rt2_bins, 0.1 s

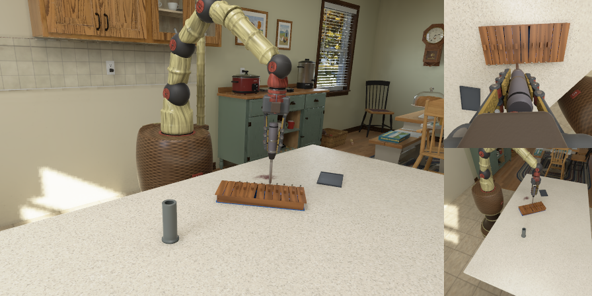R 611 37 184, -3 1 -100, -78 -63 2, 32. Base. Camera 1313 -823 474, -72 63 -27, 66 76 2

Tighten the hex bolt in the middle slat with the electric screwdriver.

0 128 127 128 128 128 128 255 128 128 128
